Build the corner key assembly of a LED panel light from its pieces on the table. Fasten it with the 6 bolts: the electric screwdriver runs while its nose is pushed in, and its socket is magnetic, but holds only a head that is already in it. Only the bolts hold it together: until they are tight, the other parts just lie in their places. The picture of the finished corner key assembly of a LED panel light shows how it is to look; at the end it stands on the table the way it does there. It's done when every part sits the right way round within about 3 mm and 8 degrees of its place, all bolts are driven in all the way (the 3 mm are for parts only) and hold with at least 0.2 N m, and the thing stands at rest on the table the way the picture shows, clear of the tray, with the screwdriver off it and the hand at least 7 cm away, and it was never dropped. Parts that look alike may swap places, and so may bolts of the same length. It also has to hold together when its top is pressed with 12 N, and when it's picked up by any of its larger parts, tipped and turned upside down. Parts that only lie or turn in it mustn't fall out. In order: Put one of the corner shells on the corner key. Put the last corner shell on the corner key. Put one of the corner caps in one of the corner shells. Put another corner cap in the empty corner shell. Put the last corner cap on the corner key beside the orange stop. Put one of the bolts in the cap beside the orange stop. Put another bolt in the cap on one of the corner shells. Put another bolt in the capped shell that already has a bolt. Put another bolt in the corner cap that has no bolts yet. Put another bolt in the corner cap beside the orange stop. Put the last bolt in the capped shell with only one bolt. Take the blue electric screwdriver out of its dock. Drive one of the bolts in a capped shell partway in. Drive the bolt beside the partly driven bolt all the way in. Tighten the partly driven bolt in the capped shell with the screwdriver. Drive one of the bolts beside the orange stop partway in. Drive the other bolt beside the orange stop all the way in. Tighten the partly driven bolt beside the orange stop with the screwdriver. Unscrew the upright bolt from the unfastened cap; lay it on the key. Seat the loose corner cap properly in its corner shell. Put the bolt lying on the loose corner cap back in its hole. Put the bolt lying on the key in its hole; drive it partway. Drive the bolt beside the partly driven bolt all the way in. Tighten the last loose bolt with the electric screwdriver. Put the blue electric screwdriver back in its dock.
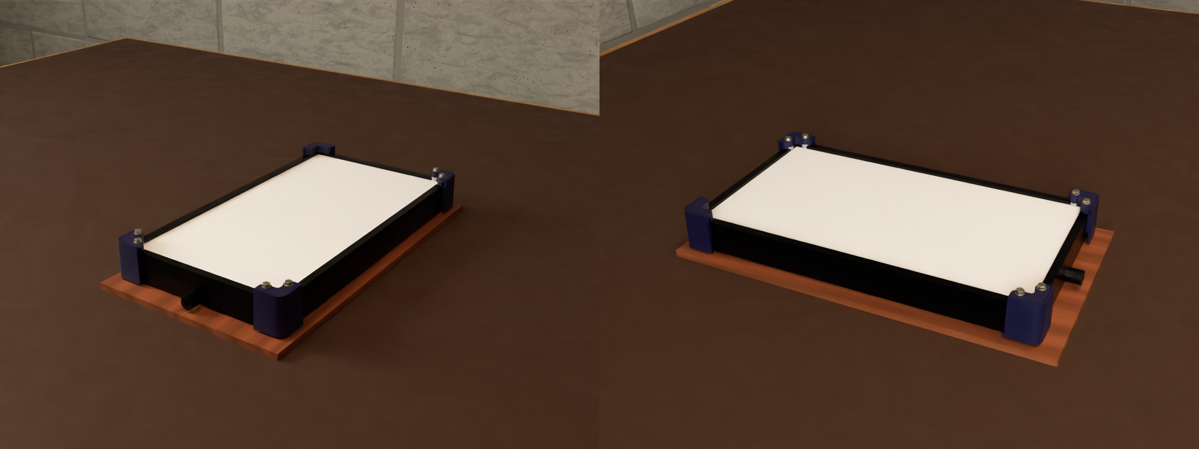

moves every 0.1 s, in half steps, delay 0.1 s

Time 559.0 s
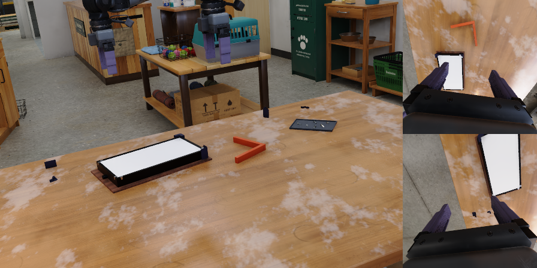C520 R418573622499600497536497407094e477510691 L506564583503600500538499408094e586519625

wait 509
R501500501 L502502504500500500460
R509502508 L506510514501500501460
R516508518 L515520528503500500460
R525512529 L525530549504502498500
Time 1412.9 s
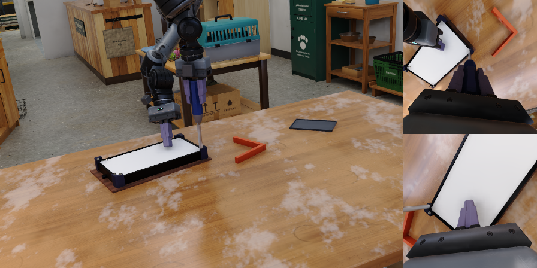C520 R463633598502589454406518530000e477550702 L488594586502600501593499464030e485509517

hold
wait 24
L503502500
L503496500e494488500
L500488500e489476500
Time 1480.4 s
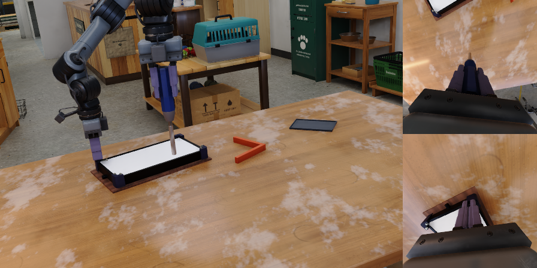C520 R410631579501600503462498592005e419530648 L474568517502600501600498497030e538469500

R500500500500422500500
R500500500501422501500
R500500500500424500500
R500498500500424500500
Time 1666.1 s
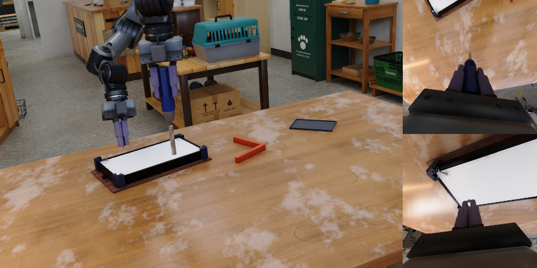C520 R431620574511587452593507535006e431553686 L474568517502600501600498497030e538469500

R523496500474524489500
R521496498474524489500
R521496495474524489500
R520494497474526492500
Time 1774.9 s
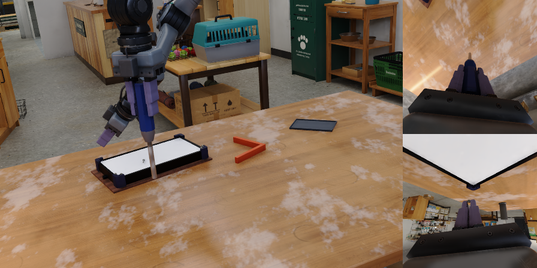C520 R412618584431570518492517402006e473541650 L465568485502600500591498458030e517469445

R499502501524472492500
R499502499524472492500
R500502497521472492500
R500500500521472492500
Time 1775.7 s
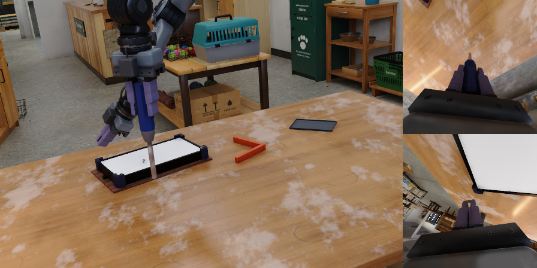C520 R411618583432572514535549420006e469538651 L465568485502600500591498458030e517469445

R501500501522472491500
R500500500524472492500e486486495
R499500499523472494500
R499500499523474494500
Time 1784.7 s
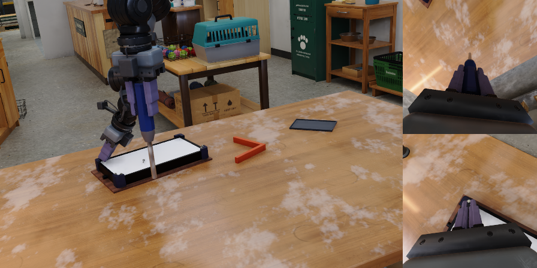C520 R411632582446582521538501592006e460523626 L465568485502600500591498458030e517469445

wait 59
R500500500500500500506
hold
hold
hold
hold
hold
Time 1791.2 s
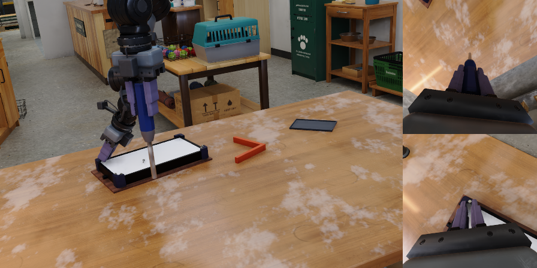C520 R412632582446582521538501592012e460523626 L465568485502600500591498458030e517469445

R500494500
R499478499e490484502
R500464497499502499500
R507456498491508492500
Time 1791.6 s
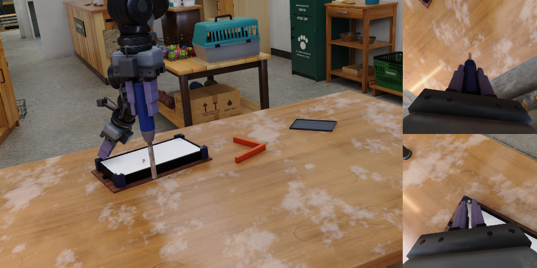C520 R412628581447582521539501592012e458520627 L465568485502600500591498458030e517469445

R516460501484514485500
R518478501480516481500
R523496497476518479500
R525504494476520479500
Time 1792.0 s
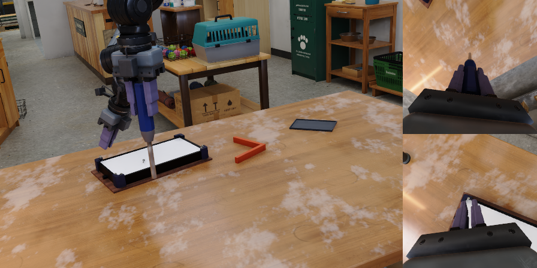C520 R416622581460591513550509586012e454517637 L465568485502600500591498458030e517469445

R524504495477520478500
R523502494477520478500
R520500494476522479500
R524500492476522479500
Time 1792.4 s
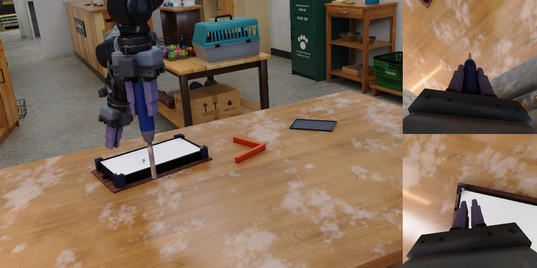C520 R421623580477597501565515575012e455518645 L465568485502600500591498458030e517469445

R525500494477520481500
R524500492476520482500
R523500494474522481500
R523500494476522479500
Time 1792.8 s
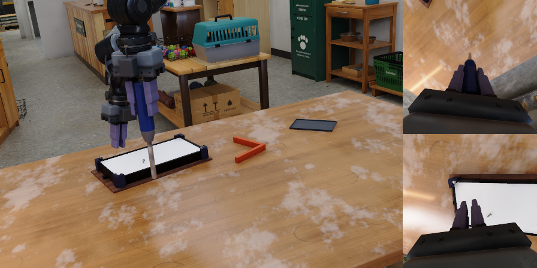C520 R426623579490598486578517560012e457521654 L465568485502600500591498458030e517469445

R521500490477522481500
R522498488476522482500e512510537
R522498491476522482500
R521498495476522482500
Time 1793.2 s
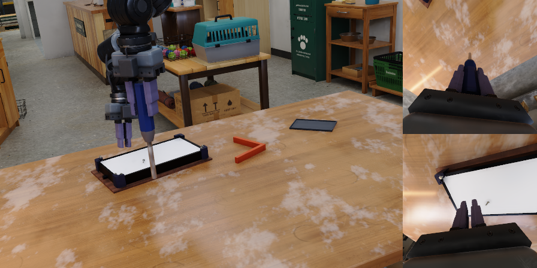C520 R431622577500595469589514543012e460524662 L465568485502600500591498458030e517469445

R521496492474522484500
R521496492474522484500
R522496491474522484500
R522496491474522484500
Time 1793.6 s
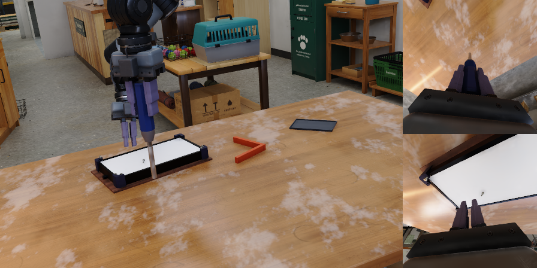C520 R435621575505587450597508524012e465528670 L465568485502600500591498458030e517469445

R522496491474522486500
R521498492474522486500
R523504494474522486500
R521518495476520488500
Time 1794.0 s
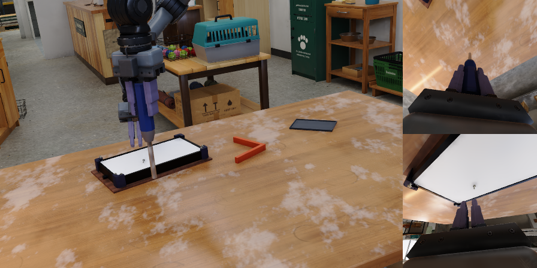C520 R440621574504575434600500507012e473533678 L465568485502600500591498458030e517469445

R518528495479516491500
R511532497
R503526497496502499500
R497518497
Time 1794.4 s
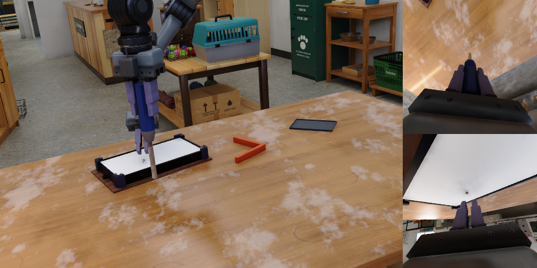C520 R443627573502568427600496500012e479538678 L465568485502600500591498458030e517469445

R499512499
R500508500
R501504501
hold
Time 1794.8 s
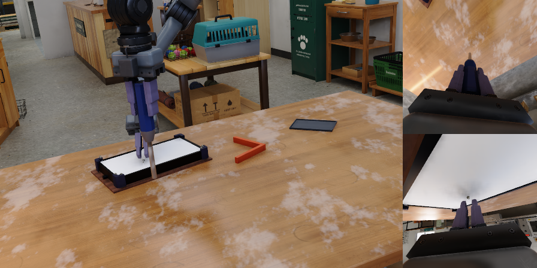C520 R442629573502568427600496500012e479539677 L465568485502600500591498458030e517469445

hold
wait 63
R499502499
R499508499
R499510499
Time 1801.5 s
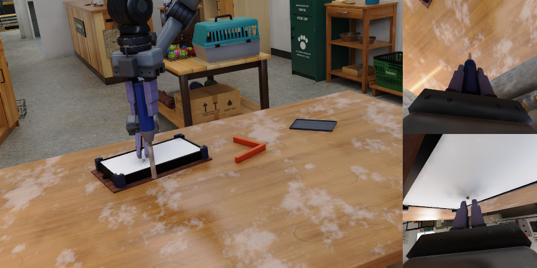C520 R442630573502568427600496500012e479539676 L465568485502600500591498458030e517469445

R499508499
R497506500
hold
hold
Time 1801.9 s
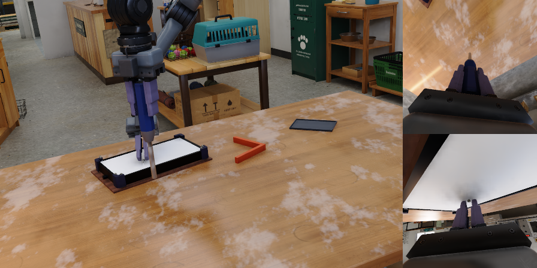C520 R442631573502568427600496500012e479539675 L465568485502600500591498458030e517469445

R500500497500500500497
hold
R500500500500500500508
hold
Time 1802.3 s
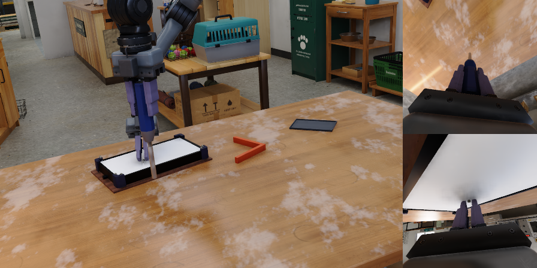C520 R442631573502568427600496500008e479539675 L465568485502600500591498458030e517469445

R500500500500500500497
hold
R499500499500500500497
hold
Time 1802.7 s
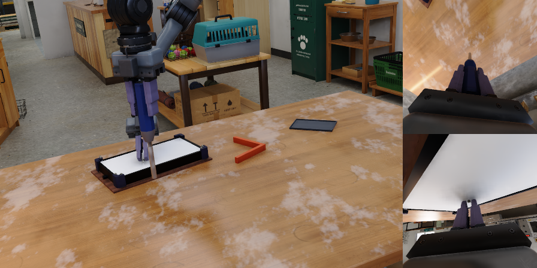C520 R442631573503568427600496500010e479539675 L465568485502600500591498458030e517469445

R500500500
hold
hold
hold
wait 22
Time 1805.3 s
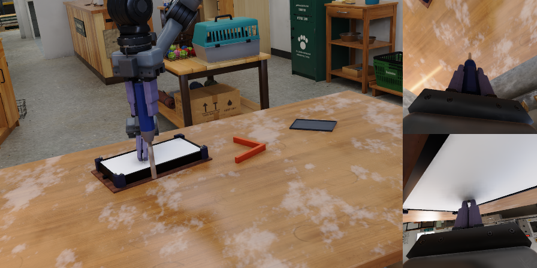C520 R442631573503568427600496500007e479539675 L465568485502600500591498458030e517469445

R500492500
R501480499
R501460499
R500440500e491474530
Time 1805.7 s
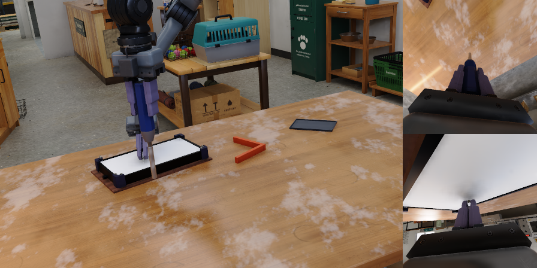C520 R443628573502568427600496500007e479538678 L465568485502600500591498458030e517469445

R499432501
R499434501
R501446501
R500462503
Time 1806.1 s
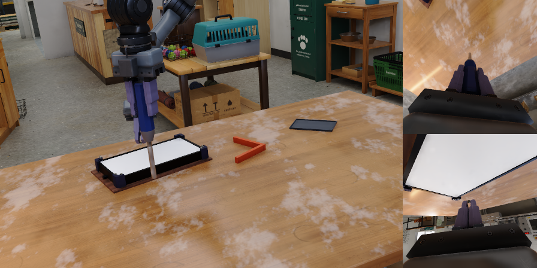C520 R442614573502568427600496499007e477532684 L465568485502600500591498458030e517469445

R499478501
hold
hold
hold
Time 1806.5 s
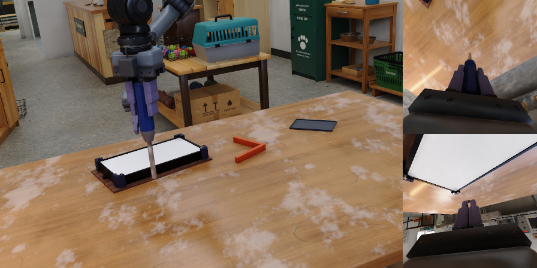C520 R442610574502568427600496499007e477531685 L465568485502600500591498458030e517469445

hold
hold
B499502504
B494509515
B487520530
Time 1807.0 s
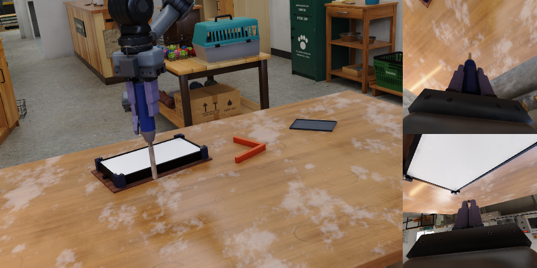C520 R443610571504568427600496501007e476531683 L467568483502600501592499460030e521469443

B481529545
B476536557
B472541565
B470543568
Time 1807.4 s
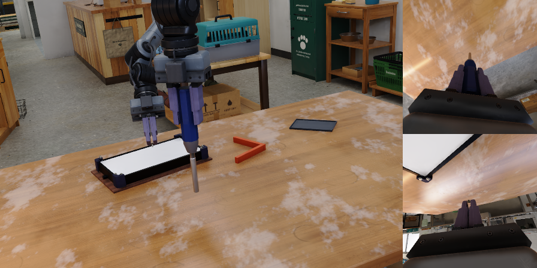C520 R460610540516568428598496518007e474531656 L499568457502600501597499476030e557469428

B470542568
B472540564
B476535557
B481528546
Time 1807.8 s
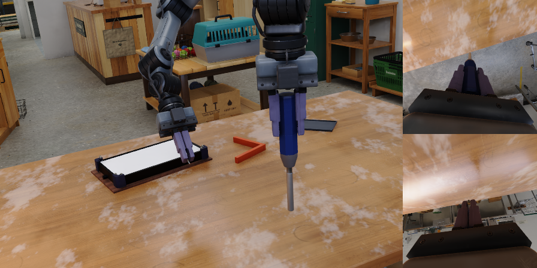C520 R487610508530568433593496537007e477531625 L541568434502600501600498495030e604469417

B487520532
B494510516
hold
hold
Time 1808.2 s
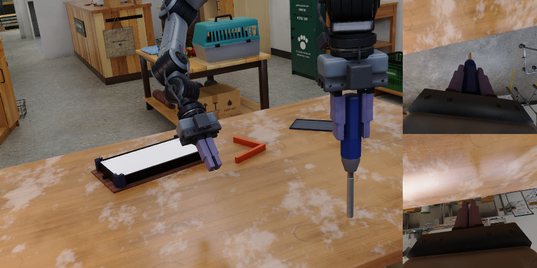C520 R497610500534568435590496543007e479531616 L555568429501600501600499501030e619469416

hold
hold
hold
hold
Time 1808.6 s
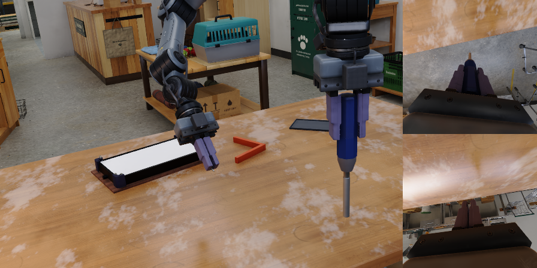C520 R496610500534568435590496542007e479531616 L554568430502600501600498501030e618469416

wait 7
R499500501500500500497
R487502510504498504500
R474504525510496507500
R454508539516496512504
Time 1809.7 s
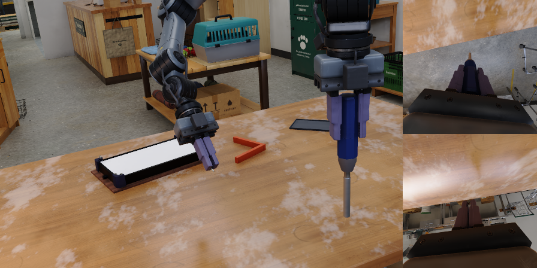C520 R494610502533570437590497543007e478530616 L555568430502600501600498501030e618469416

R440512551523494516500
R432514559526492519500
R425514561527492521500
R422514564529490522500
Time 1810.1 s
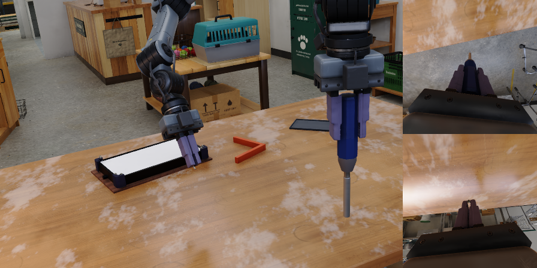C520 R483613512527581449588500547006e475525617 L554568430502600501600498501030e618469416

R422512567529490522500
R424510568529492522500e481468493
R425508572529492522500
R426508568529492522500
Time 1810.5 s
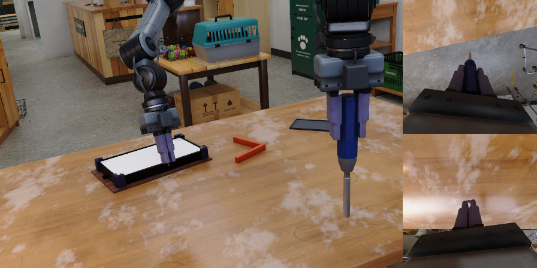C520 R464616529513595472584504554006e470517616 L554568430502600501600498501030e618469416

R429508565529492522500
R429506562529490522500
R425504564529492522500
R422508564529492522500
